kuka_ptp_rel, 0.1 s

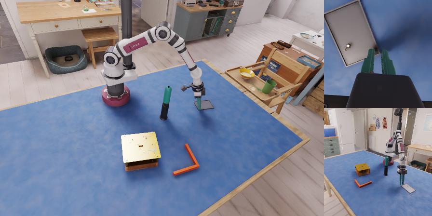R joints -53 50 90 -10 25 2, 319 417 31, 20 23 -95, 75 -66 0, 12. Camera 864 -286 812, -57 43 -70, 51 85 11

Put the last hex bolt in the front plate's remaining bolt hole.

PTP_REL {A1 -0.15, A2 0.24, A3 -0.71, A4 -0.39, A5 1.13, A6 0.43}
